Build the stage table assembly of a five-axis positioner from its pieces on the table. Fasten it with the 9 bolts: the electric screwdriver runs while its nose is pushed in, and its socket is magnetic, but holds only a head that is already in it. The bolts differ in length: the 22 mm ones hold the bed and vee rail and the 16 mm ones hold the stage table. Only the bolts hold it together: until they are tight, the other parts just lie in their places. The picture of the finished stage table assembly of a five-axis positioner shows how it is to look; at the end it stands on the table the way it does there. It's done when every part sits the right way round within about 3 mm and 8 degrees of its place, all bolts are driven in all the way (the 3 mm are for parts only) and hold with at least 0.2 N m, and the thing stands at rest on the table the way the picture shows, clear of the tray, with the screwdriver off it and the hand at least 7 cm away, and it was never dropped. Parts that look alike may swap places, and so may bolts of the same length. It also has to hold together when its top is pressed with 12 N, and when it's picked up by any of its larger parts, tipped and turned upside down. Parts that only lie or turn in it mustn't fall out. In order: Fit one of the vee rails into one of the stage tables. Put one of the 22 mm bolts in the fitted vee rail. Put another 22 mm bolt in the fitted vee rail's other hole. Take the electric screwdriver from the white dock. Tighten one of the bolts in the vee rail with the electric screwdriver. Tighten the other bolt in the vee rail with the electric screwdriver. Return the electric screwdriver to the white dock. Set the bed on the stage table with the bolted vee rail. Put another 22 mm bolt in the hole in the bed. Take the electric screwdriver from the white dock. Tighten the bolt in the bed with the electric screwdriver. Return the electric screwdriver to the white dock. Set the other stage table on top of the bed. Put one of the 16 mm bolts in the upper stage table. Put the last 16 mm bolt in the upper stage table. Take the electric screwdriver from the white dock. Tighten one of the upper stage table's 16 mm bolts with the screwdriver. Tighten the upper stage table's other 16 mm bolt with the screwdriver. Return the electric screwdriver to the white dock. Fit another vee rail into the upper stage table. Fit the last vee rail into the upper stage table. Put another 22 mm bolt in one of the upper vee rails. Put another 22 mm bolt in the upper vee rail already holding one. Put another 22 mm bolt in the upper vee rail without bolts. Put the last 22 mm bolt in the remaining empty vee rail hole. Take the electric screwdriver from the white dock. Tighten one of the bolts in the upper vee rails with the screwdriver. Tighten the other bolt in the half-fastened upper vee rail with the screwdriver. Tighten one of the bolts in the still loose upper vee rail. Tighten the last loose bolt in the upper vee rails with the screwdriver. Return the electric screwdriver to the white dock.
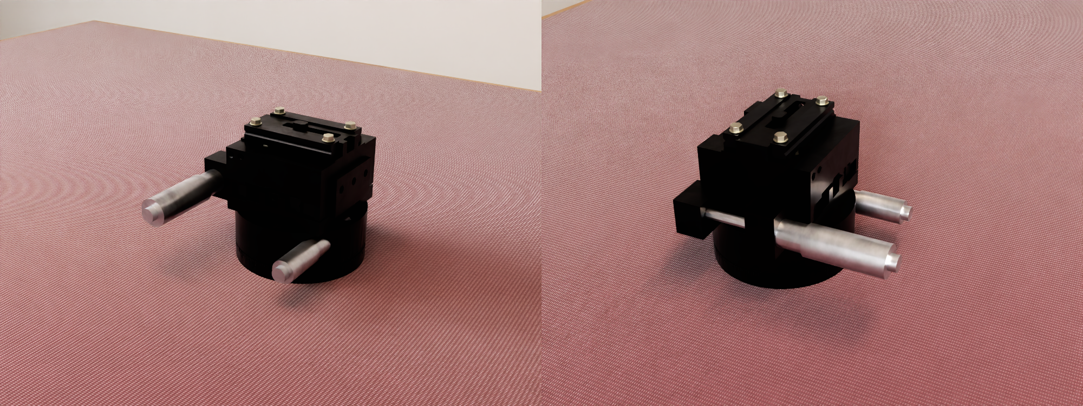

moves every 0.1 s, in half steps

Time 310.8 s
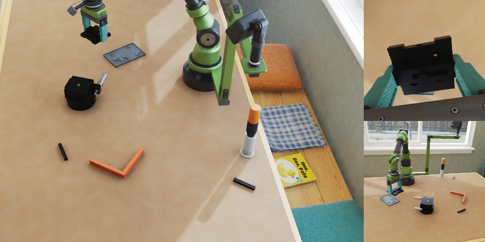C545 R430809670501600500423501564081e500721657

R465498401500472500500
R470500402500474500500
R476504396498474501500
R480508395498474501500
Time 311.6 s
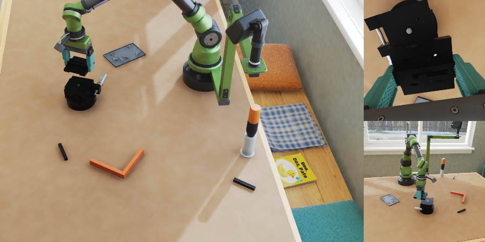C545 R421813626501600501405501530081e491728644

R502528438498486501500
R503532464500492500500
R500526486500496500500
R501518494
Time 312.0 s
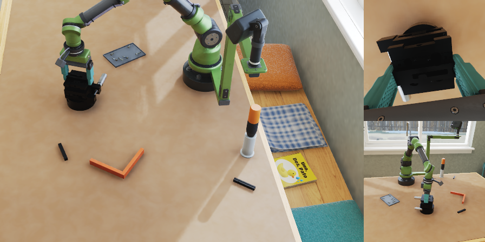C545 R422820617501600501403501523081e489731640

R500508500
R500502500
hold
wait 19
R500500500
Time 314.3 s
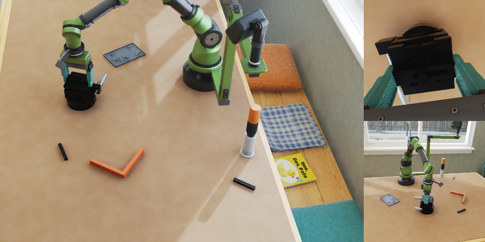C545 R422821616501600500403500523081e488731640

R500502500
R502504499
R502504499
R499504498
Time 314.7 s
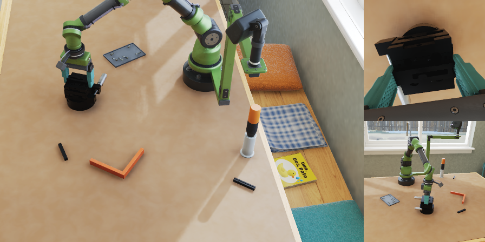C545 R422822616501600500403501523081e488732640

R499504498
R500504500
R500504500
R500504500
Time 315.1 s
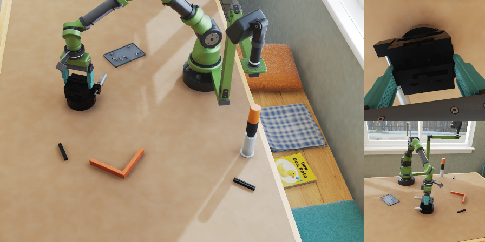C545 R422823616501600500403501523081e488732640

R500504500
hold
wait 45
R500504500500498500514
R500504500500498500511
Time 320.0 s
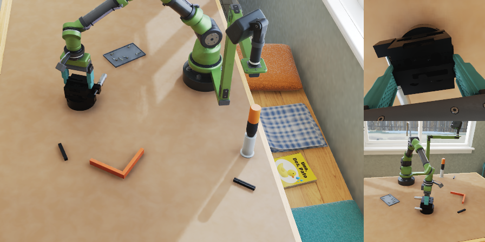C545 R422823616501600501403501523081e487732640

hold
hold
hold
R500494500
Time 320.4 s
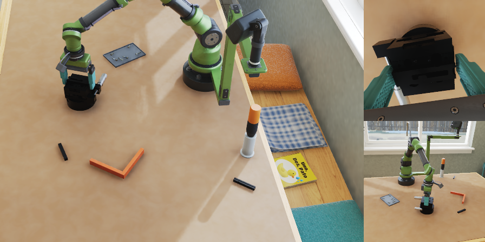C545 R422824616501600501403501522092e487732639

R500486500
R499476506
R503468515500500500497
R508468538500500500507
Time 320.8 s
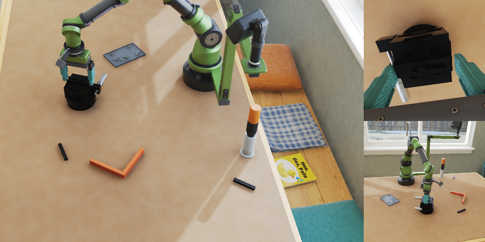C545 R422819618501600501403501522089e489731641

R513472563500500500486
R521480582
R527486595500500500469
R533492600e534474544
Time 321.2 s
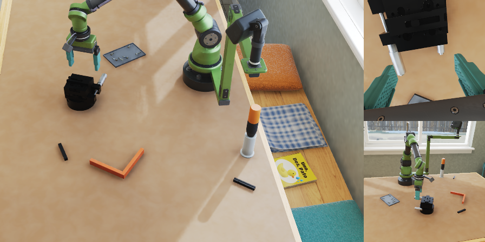C545 R425815631501600500403500522088e496725648

R536498601502500499460
R539504601
R542510602502500499472
R545514600
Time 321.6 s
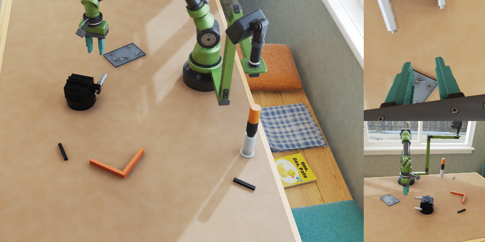C545 R434815653501600501403500522035e503720656

R547516596500500500487
R548522593
R548526590
R552534588502500499500
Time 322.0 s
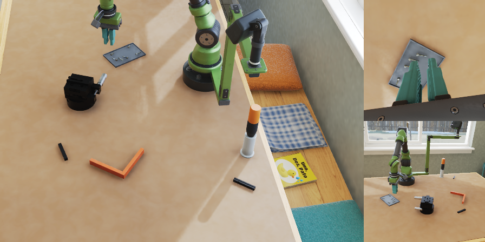C545 R444819674500600500403500522014e508718661

R551540584
R548548576
R542556566
R531558547
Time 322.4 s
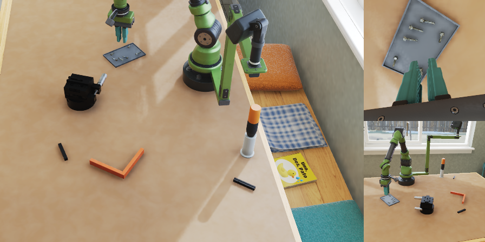C545 R456830693501600501402501522014e506719667

R519554525
R509540511
R502524503
R499510498
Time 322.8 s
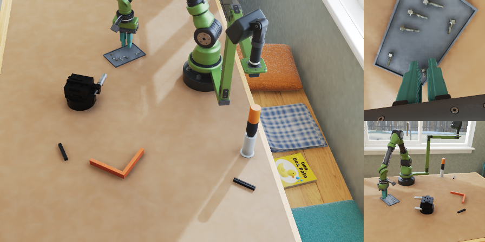C545 R459839697501600501402501522014e502722670

hold
hold
R500500500
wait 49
R498496501
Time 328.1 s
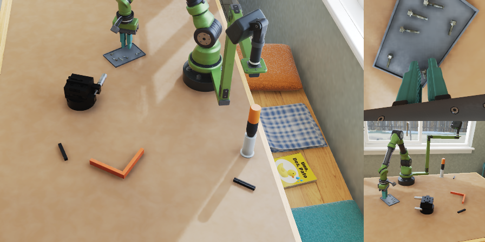C545 R459839696501600501402501522014e501722670

R498492501
R499494498
R499498498
R500502500
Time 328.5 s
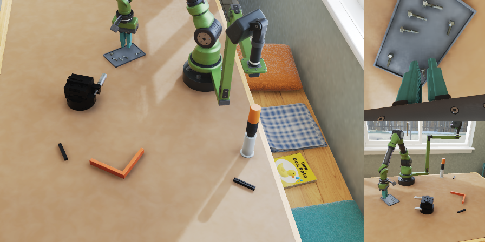C545 R458838696501600501402501522014e502722670

R500506500
R500506500
hold
hold
R500500500
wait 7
R502502499
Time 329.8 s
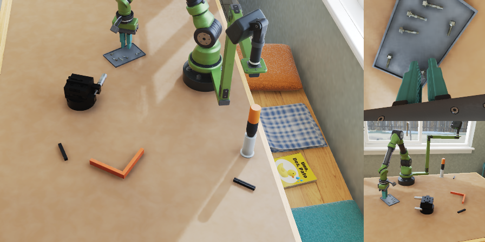C545 R458839696501600501402501522014e501722670

R503504498
R505508497
R505512497
R503514498
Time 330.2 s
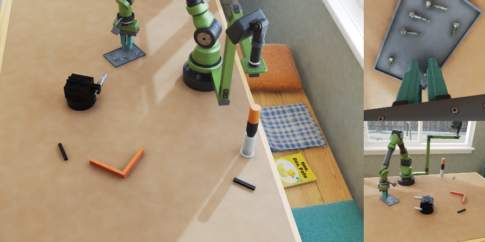C545 R459841696501600501403501522014e501723670

R502514496
R501510497
R500506500
hold
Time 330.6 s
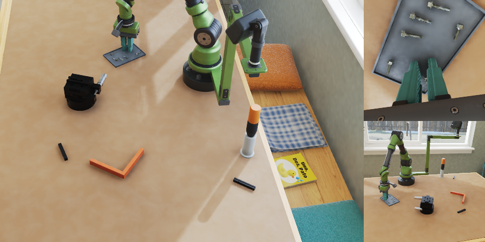C545 R459843695501600501402501522014e499724671

hold
R500500500500502500486
hold
hold
hold
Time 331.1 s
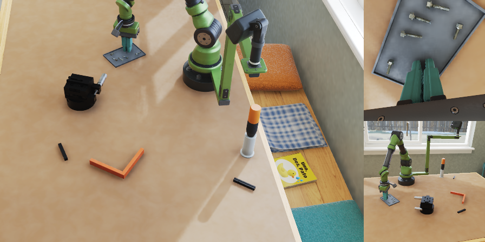C545 R459843695501600501403501523007e499724671

hold
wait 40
R500492500
R500482500
R494458494497498502500
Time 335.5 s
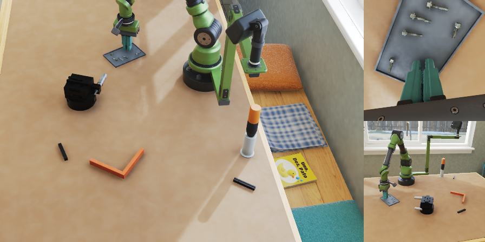C545 R459840695501600501403501523007e501723670

R486436486494498502500
R474420472487500502500
R465414458478500503500
R454418446472500504500
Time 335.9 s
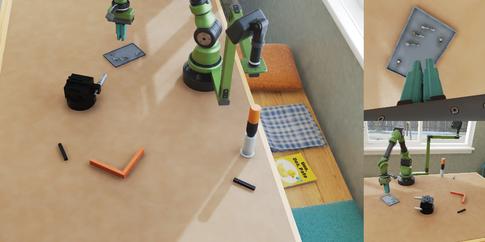C545 R454825690499600491403501522007e509718667

R446428437468500507500
R444440427464500507500
R444448420461500507500e490506514
R445458414462498508500
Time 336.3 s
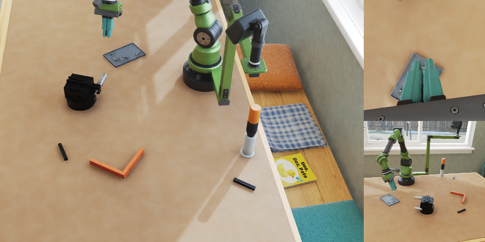C545 R441810672493593463402502522007e509719668

R448466412462498508500
R450472408461500507500
R450476408463500506500
R451482405464500507500
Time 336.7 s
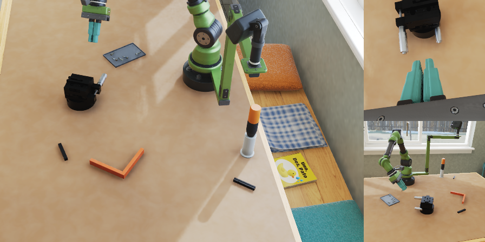C545 R430804652489579439402503521007e503721670

R453488401462500508500
R459494400462500508500
R462498400464500507500
R467504400464500507500
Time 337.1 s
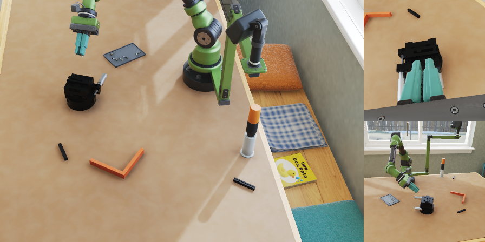C545 R421803630486559420402503519007e495726671

R471508399464500507500
R478520409468502507500
R481530421473502506500
R488536446482500505500
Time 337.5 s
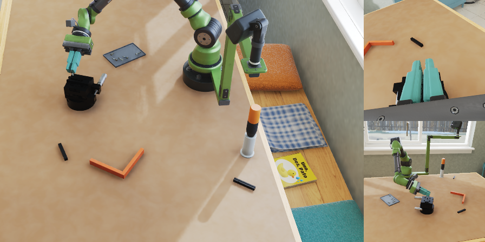C545 R416806613483540410402503519007e486734672

R494536470491500501500
R498530489e483522511
R499520498500500500500
R499512503
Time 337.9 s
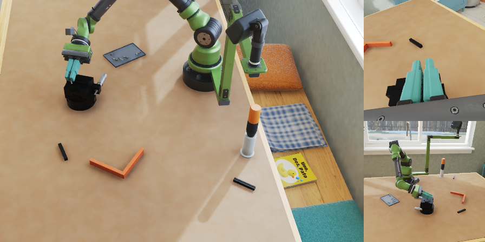C545 R415812610483536408402503519007e481739674

R500506500
R500504500
R500504500
hold
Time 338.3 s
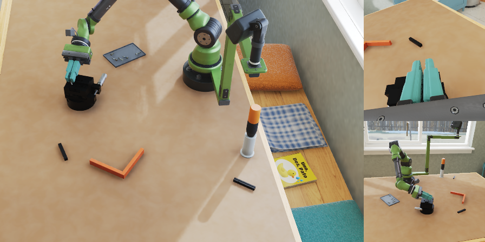C545 R415813610483536408402503519007e481740674

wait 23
R501502502
hold
R500504500
R502506499
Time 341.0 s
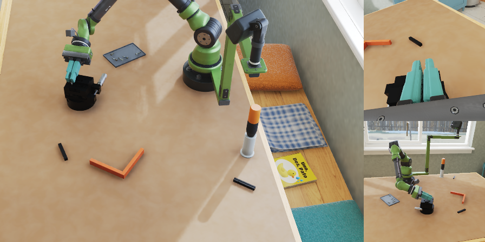C545 R415814610483536408402503519007e481740674

hold
R500504500
hold
hold
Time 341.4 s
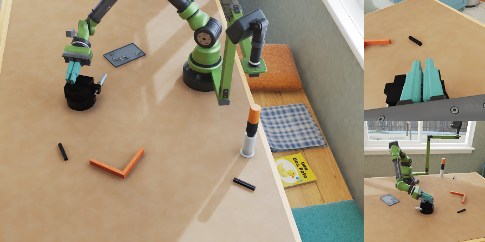C545 R415815610483536408402503519007e480740674

R500502500
R500504500
hold
R500502500
hold
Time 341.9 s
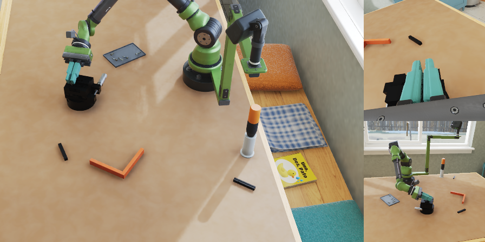C545 R415815610483536408402503519007e480741675

hold
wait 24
R500500500498500501514
R500500500498500501507
R500500500500500500500
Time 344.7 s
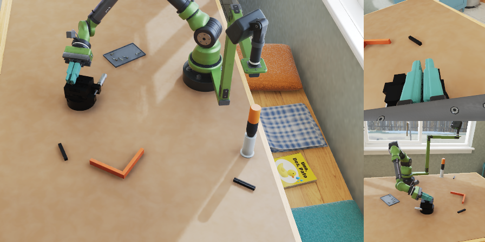C545 R415815610483536408402502519007e480741675

R500500500
hold
hold
hold
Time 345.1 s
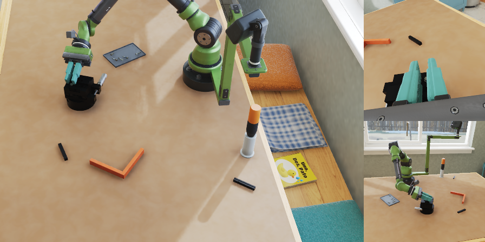C545 R415815610483536408402502519014e480741675

R500494500
R499486503
R502476513503502498500
R506472527509504496500
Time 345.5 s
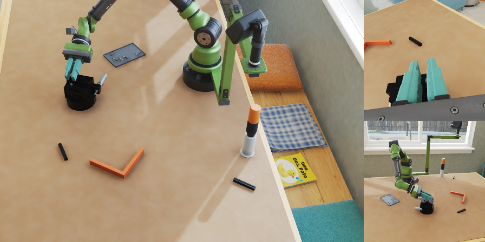C545 R415812611483537409402503520014e482739674

R513474552519506492500
R518482577528510488503
R523492593534512487500
R525500599537514487500
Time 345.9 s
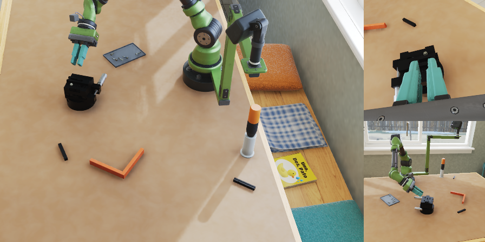C545 R419808626480555419404506527014e492729672

R527508602538514484500
R528514604538514484494
R532522601538514484500
R533526600539514486500
